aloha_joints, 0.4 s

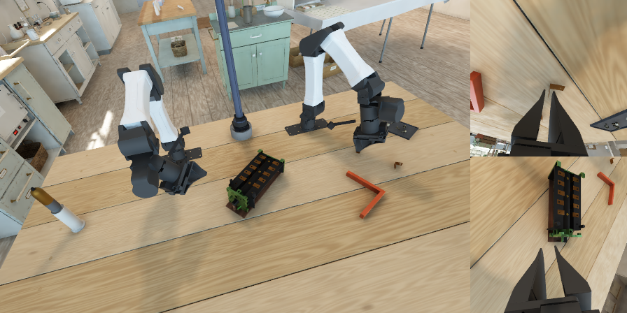R joints -3 8 99 75 55 29, 327 -201 153, 0 57 -82, 55 69 48, 22. L joints -24 -9 134 38 96 17, 282 405 29, 22 21 -95, -67 75 1, 13. Camera 820 -148 682, -70 9 -70, 23 97 -11
[-0.423, -0.151, 2.330, 0.671, 1.669, 0.289, 0.18, -0.060, 0.131, 1.734, 1.313, 0.967, 0.512, 0.29]

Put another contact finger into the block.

[-0.423, -0.149, 2.331, 0.666, 1.669, 0.289, 0.14, -0.060, 0.131, 1.734, 1.313, 0.967, 0.512, 0.29]
